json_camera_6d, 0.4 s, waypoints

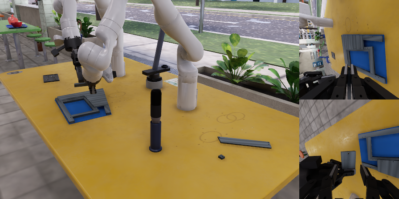R -302 -118 1101, 22 97 -4, -28 11 96, 54. L -253 -69 1105, -26 22 94, 17 97 -18, 5. Camera 536, 0 -92 -39
{"right": {"position": [-0.302, -0.118, 1.101], "rotation": [-0.935, 0.202, -0.292, -0.275, 0.106, 0.956], "gripper": 0.054}, "left": {"position": [-0.253, -0.069, 1.105], "rotation": [0.951, -0.115, 0.286, 0.172, 0.968, -0.183], "gripper": 0.005}}

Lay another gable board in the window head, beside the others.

{"right": {"position": [-0.301, -0.080, 1.094], "rotation": [-0.930, 0.200, -0.307, -0.292, 0.104, 0.951], "gripper": 0.054}, "left": {"position": [-0.253, -0.069, 1.104], "rotation": [0.951, -0.115, 0.286, 0.172, 0.968, -0.184], "gripper": 0.000}}
